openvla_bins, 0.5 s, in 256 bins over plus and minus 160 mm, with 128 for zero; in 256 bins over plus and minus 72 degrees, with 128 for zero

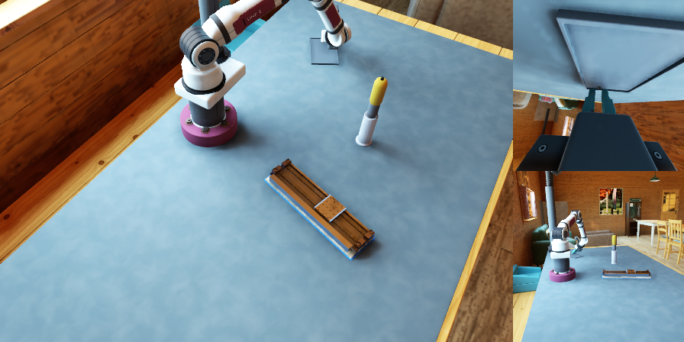R 262 -479 1528, 3 -25 97, -100 -3 3, 12. Camera 946, 0 -61 -80

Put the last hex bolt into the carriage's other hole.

128 130 131 128 128 128 0
